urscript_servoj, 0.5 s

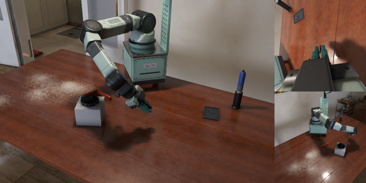R joints -26 85 67 86 -38 60 -55, 99 459 106, -66 0 -75, 44 81 -38, 11. Camera 419 1519 820, -21 -85 -49, -97 24 1
servoj([-0.4581, 1.4871, 1.1617, 1.5022, -0.6550, 1.0411, -0.9673])
rq_move(226)

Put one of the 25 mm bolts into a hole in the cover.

servoj([-0.5021, 1.2769, 0.9694, 1.3205, -0.5730, 1.3088, -0.5889])
rq_move(255)
